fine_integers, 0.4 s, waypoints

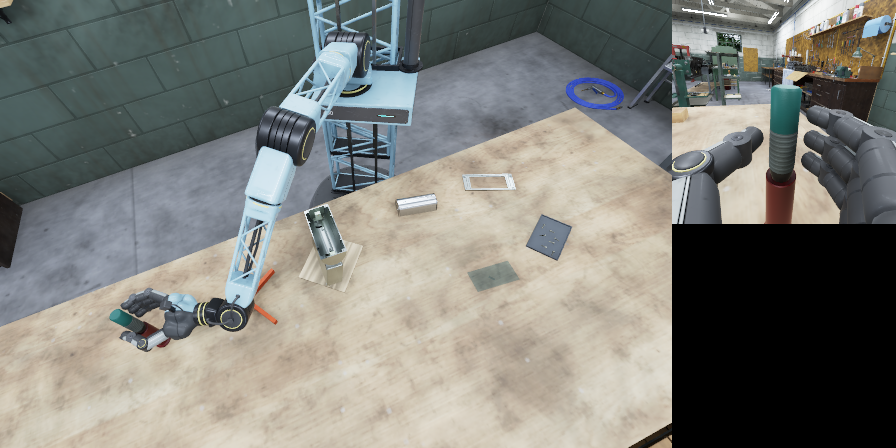R 973 -412 167, 29 -96 0, -96 -29 0, 46, tips 0 -36 176, 30 33 178, 0 33 178, -30 33 178. Base. Camera 1110 251 970, -53 -20 -82, -21 97 -10
97342,-41191,16665,14188,-10563,14245,4578,0,-3597,17573,3034,3323,17818,0,3310,17829,-3034,3321,17802,0,0,0

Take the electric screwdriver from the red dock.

97343,-41190,16666,14188,-10562,14245,2004,0,-2187,17572,3034,1932,17819,0,1822,17831,-3034,1980,17802,1,0,-1
